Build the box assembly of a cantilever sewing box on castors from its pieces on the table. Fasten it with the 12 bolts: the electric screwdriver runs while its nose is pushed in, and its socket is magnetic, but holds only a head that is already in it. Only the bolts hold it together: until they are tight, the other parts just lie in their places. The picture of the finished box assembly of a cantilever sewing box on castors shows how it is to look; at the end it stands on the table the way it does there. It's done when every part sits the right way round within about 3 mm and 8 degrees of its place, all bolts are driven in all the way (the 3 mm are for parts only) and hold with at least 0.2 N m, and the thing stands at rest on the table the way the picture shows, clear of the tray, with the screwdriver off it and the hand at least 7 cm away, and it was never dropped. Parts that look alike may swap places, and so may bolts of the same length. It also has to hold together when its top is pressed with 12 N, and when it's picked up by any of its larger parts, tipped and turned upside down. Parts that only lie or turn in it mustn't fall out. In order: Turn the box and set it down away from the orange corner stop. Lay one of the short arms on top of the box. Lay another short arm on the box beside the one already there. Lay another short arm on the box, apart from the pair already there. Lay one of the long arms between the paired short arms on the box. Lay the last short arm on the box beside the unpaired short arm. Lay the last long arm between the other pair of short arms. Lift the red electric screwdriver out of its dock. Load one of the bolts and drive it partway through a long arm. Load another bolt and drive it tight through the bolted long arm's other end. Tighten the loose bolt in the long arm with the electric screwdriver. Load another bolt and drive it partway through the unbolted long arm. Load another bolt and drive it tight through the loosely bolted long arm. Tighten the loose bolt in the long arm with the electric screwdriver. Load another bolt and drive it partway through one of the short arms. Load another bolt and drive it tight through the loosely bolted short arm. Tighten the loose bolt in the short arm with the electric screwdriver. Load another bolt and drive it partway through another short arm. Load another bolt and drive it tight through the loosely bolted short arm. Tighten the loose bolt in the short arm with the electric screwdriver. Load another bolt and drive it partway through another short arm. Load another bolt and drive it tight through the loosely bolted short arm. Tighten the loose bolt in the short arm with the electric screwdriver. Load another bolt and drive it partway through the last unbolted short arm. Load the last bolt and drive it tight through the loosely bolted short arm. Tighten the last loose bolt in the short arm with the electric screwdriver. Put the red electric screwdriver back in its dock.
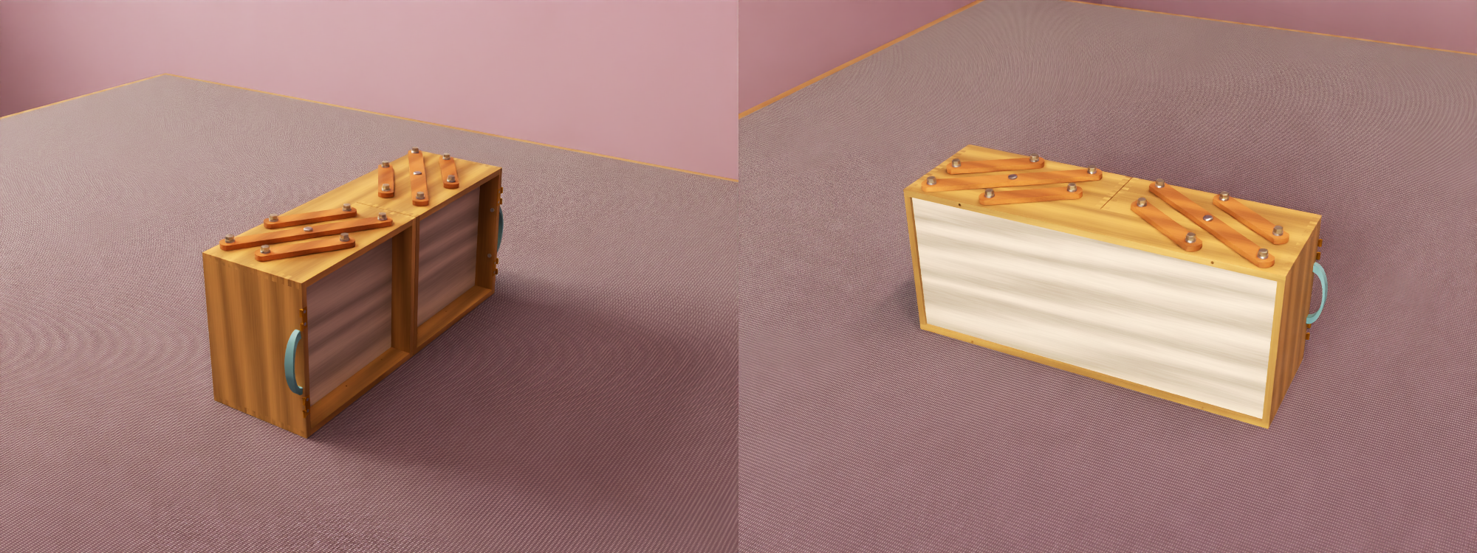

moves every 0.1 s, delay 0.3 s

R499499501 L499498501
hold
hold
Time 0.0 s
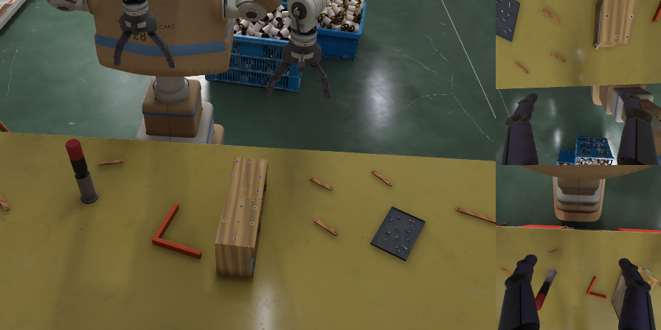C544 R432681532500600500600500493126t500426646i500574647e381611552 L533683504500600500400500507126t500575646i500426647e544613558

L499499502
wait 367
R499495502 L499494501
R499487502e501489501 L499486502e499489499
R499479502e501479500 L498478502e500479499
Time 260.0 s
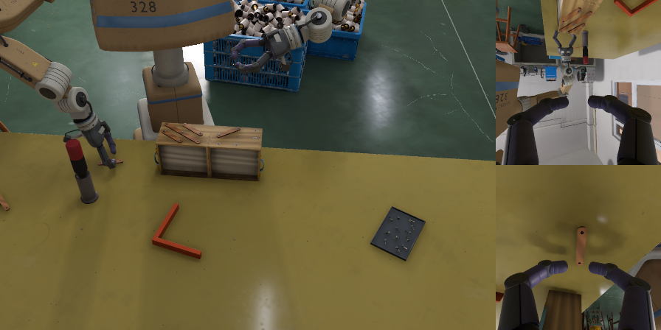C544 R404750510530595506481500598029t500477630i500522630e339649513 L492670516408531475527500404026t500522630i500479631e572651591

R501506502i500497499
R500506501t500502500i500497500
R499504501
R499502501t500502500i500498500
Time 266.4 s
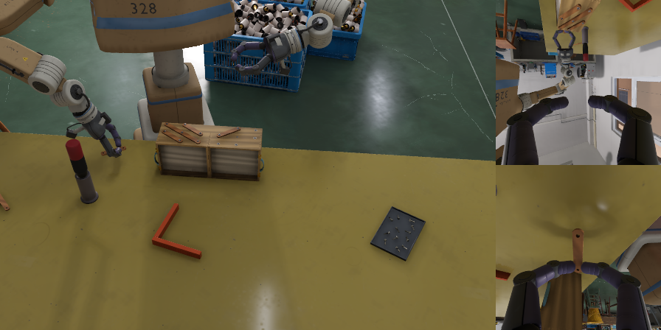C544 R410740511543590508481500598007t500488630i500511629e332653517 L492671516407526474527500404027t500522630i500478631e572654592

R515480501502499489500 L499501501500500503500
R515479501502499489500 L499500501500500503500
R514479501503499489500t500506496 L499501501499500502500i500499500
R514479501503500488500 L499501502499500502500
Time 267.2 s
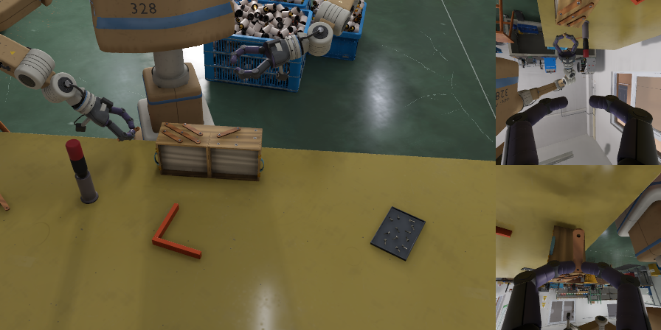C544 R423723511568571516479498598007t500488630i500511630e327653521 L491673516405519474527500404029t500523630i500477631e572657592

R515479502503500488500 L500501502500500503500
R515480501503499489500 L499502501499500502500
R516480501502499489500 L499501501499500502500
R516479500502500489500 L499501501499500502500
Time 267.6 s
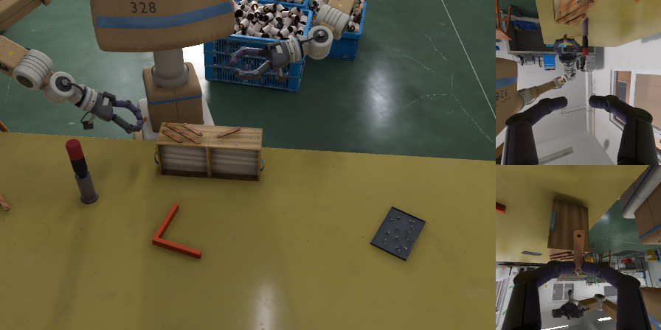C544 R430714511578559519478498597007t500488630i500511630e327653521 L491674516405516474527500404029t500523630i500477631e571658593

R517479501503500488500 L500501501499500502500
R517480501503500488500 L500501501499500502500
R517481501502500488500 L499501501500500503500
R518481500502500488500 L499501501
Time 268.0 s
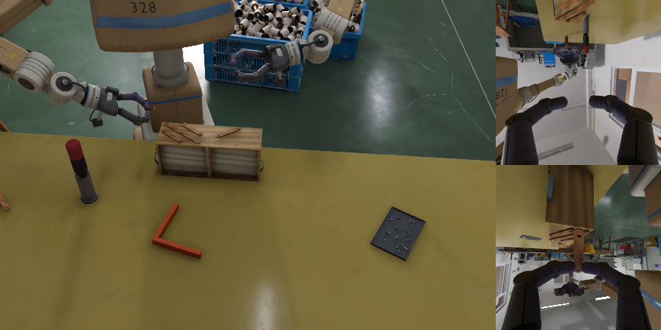C544 R437706511586545522476498597007t500488630i500511630e328656521 L491675516404513474527500404029t500523630i500477631e571660593

R519482501502499489500 L499501501499500502500
R518483501502500489500 L499502501499500502500
R517483500502500488500 L499502501499500503500
R517482501502500488500 L499501501
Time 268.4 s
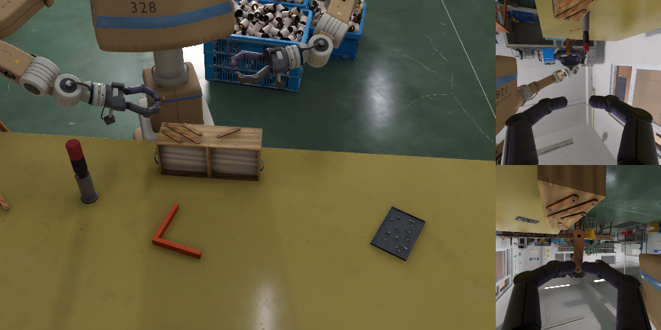C544 R445698512593529524476498597007t500488630i500511630e330660520 L491676516404509474527501404029t500523630i500477631e571662594

R518482501502500489500 L499501501499500502500
R519482501503500489500 L499501501499500502500
R519482500503500489500 L500501501500500503500
R520483501502500489500 L499501501
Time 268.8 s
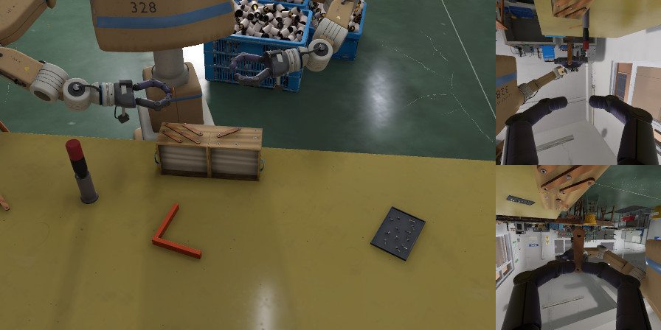C544 R453690511596514525475499597007t500488630i500511630e335664519 L491677516404506473527500404029t500523630i500477631e570663594

R520484500502500488500e520513496 L497501501499500502500
R520484501502500488500 L493500500
R519484500502500489500 L489499499500499501500
R520484501502500489500 L485499498500499501500
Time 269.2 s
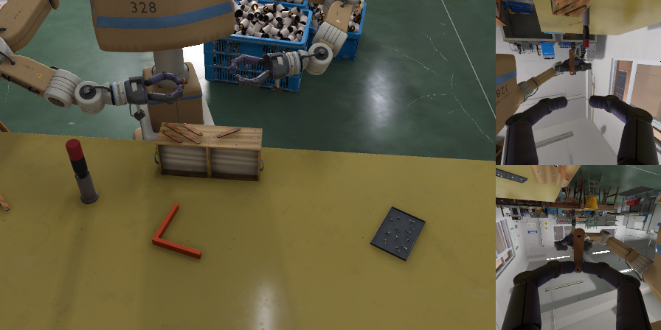C544 R461683511596498526474499597007t500488630i500511630e341670518 L491678515404503474526501404029t500523630i500477631e569665594

R520486501503501489500 L481500497
R518488501502501490500 L481499496
R514491501502500493500 L484499497
R509493501501500495500 L488499499
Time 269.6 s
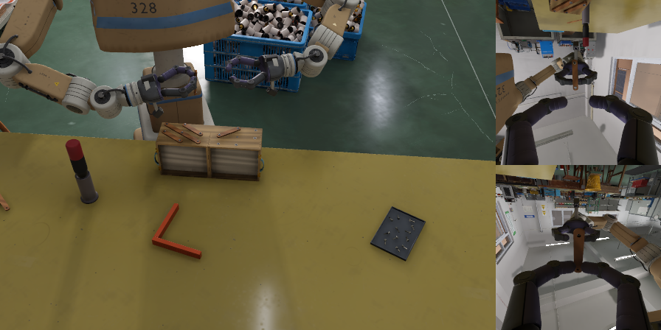C544 R470676512595481527473500596007t500488630i500511630e351675517 L487678515404501473527500404029t500523630i500477631e568667593

R504496501 L493499500
R501498501500501499500 L496499501
hold
hold
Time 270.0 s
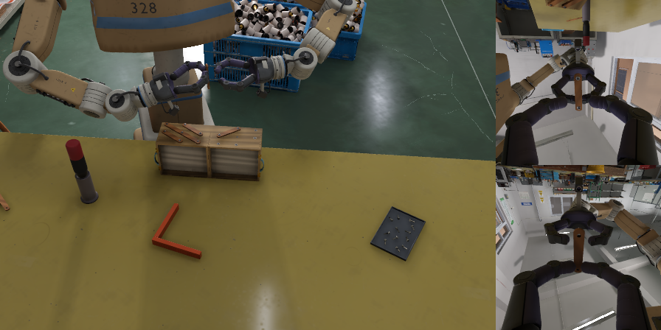C544 R476672512592470526473500596007t500488630i500511630e358680518 L481678513404500473527500404029t500523630i500477631e566669589

hold
hold
hold
hold
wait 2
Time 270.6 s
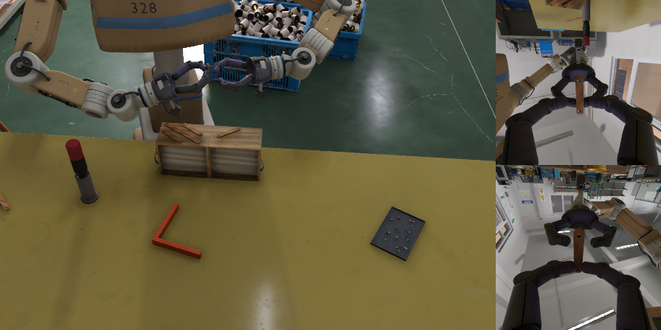C544 R477672511592469525474500596007t500488630i500511630e359680518 L480678513404500473527500404029t500523630i500477631e566670589

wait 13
Ri500492495
hold
hold
hold
hold
hold
hold
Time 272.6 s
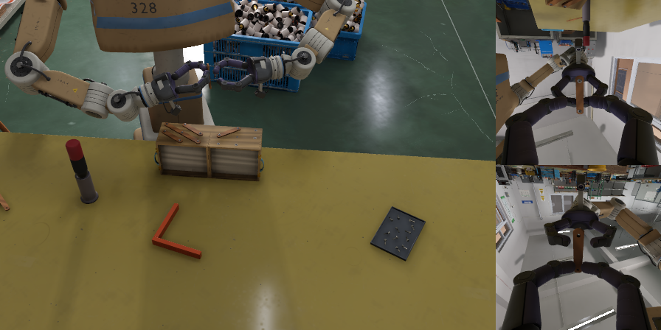C544 R477672511592469525474500596007t500488630i500511630e359680518 L480678513404500473527500404029t500523630i500477631e566670589

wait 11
Ri500493496 Li500501500
L498498500499500499500
L496498499499500498500t500499500i500503499
L495498498499499497500t500496499i500505498
L493498498499499497500i500505498
L491499498499499498500i500504498
L489499498t500498499i500503499
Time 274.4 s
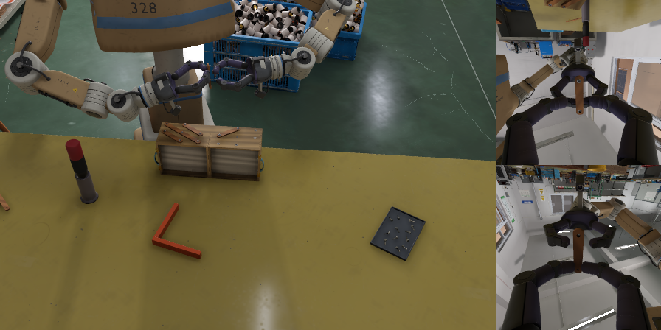C544 R477672512592469525474500596007t500488630i500511630e359680518 L480678512404501473527499404028t500523630i500478631e566669588

L489499498t500501501i500498502
L490498499i500499501
L494498499t500499500i500503500
Lt500499500i500500501
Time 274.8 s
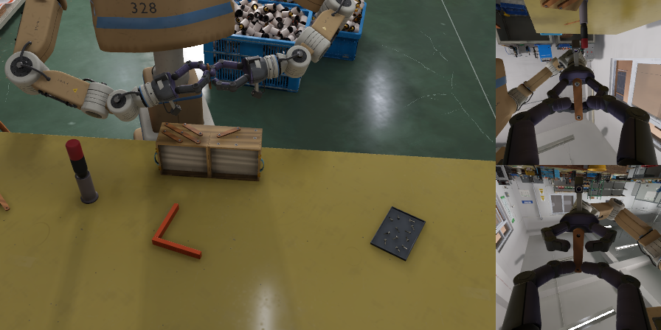C544 R477672511592469525474500596007t500488630i500511630e359680518 L476679511404504472528497404020t500519629i500483629e565669587

L499499501
Li500499501
Lt500498500i500503499
Lt500497499i500505498
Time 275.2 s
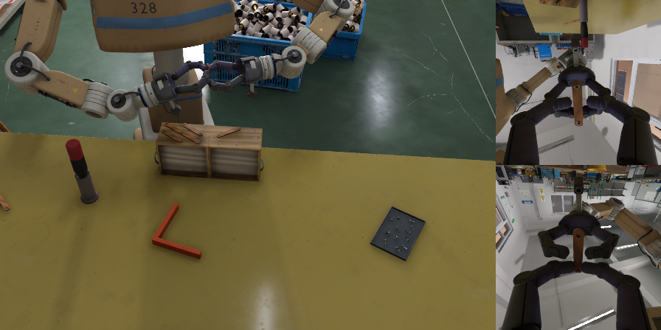C544 R477672511592469525474500596007t500488630i500511630e359680518 L474678510404504471528497404019t500519629i500484630e564670585

Lt500497499i500505498
Lt500497499i500504498
Li500503499
Lt500498500i500503499
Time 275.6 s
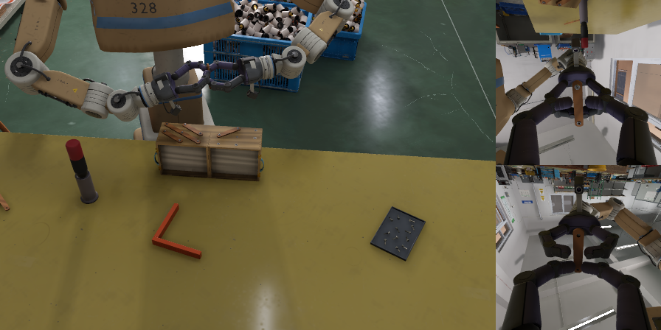C544 R477672511592469525474500596007t500488630i500511630e359680518 L474679510404504471529497404015t500517629i500485630e564670585

Lt500498500
Li500503500
Li500504499
Lt500498500
hold
Lt500497499i500504498
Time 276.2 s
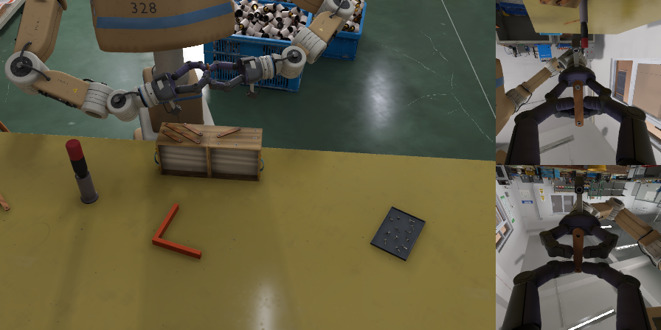C544 R477672511592469525474500596007t500488630i500511630e359680518 L474679510404504471529497404010t500514629i500488629e564670585

hold
Li500505498
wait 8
Rt500506496
hold
hold
hold
hold
hold
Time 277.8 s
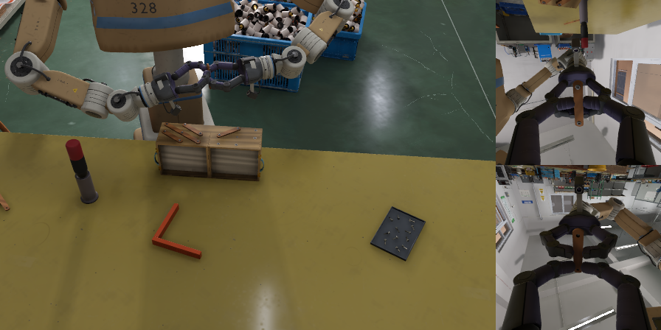C544 R477672511592469525474500596007t500488630i500511630e359680518 L474679510404504471529497404008t500513629i500488630e564670585

Ri500493497
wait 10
Rt500505497i500494497
Rt500502499i500497499
Rt500499500i500501500
Rt500498500i500502500
Rt500498500
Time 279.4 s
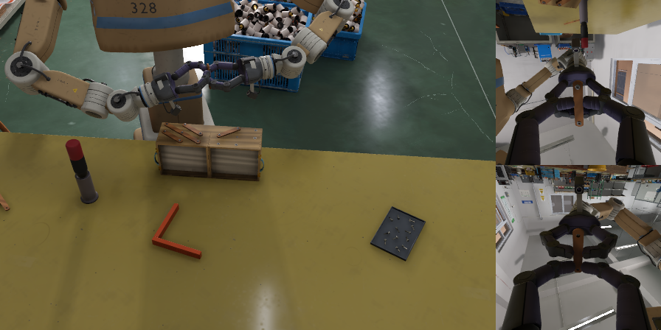C544 R477672511592469525474500596007t500488630i500511630e359680518 L474679510404504471529497404008t500513629i500488630e564670585

hold
Rt500498500i500502500
Rt500495500i500506501
hold
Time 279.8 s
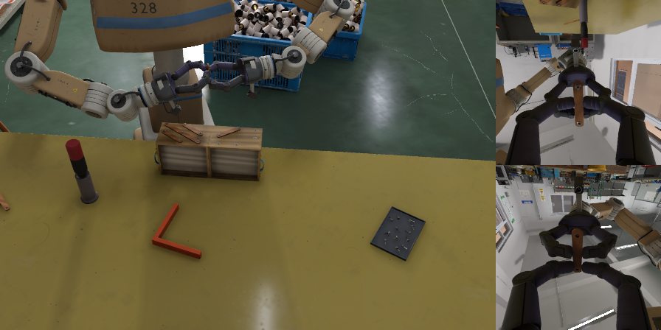C544 R477672512592469525474500596010t500486630i500512630e359680518 L474679510404504471529497404008t500513629i500488630e564670585

hold
Ri500502500
hold
Rt500499500i500501500
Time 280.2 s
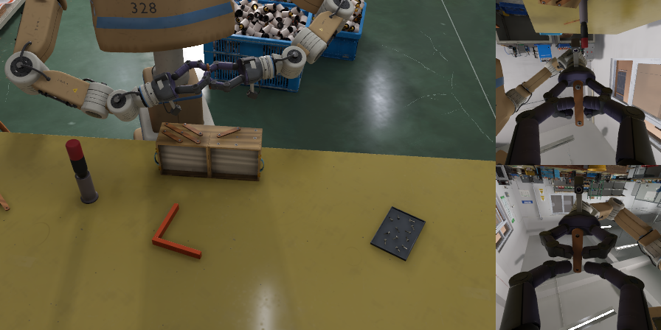C544 R477672512592469525474500596018t500482630i500517631e359680518 L474679510404504471529497404008t500513629i500488630e564670585

R497499501t500498500i500502500
R494500500
R489502498i500502500 L499499501500500499500
R484504497 L500500500500500498500
R478505495 L501501500501500496500
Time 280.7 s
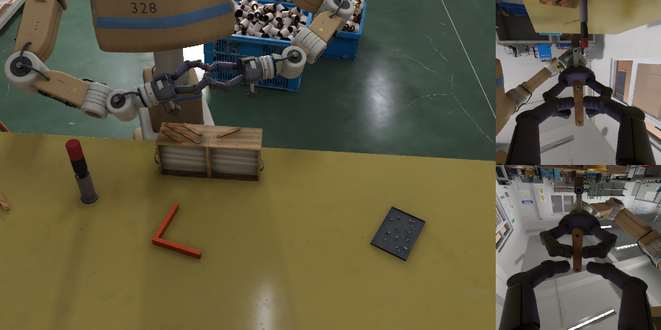C544 R476672511592469525474500596023t500480630i500519631e359680518 L474679510404504471529497404008t500513629i500488630e564670585

R472505494501500501500 L503503500503500494500
R466501492501500505500 L505505500504500492500
R461496492502501508500t500499500i500501500 L506506499504500491500
R455491490503502511500 L505506499504499490500
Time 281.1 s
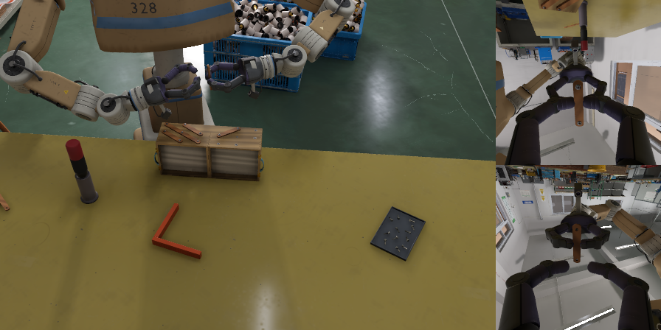C544 R469674509592470525474500597026t500479630i500521631e354680519 L475679510404508471528497404008t500513629i500488630e564669585

R450489490504502514500 L505507499505499489500
R449490489504502516500t500499500 L505507499505500489500
R449494489504503517500 L506508498505500489500
R449498488504504517500 L506507498505499489500
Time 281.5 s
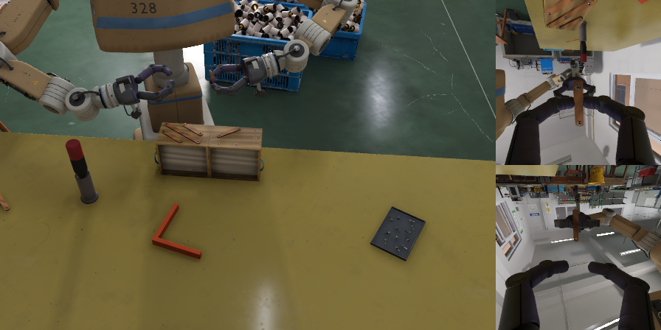C544 R452674505596481521477493597027t500478630i500522631e338674521 L477683509407522472529500404008t500513629i500488630e565664583

R450501487504504517500t500499500i500501500 L506507499505499490500
R450504487505504517500 L506506499504499490500
R449506487505504517500 L506507499504500489500
R450509488504505516500 L506508499505500489500
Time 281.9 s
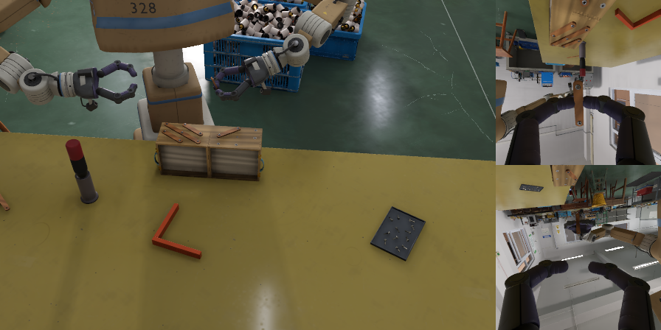C544 R431673499599504515485483597028t500478630i500522631e320659528 L480687508411537473530503405008t500513629i500488630e565659580

R452512489504506516500 L506507499505499489500
R453516489504506517500 L507507499505499489500
R455518490504506517500 L507507498504499489500
R455521490504507517500 L506508498504499489500
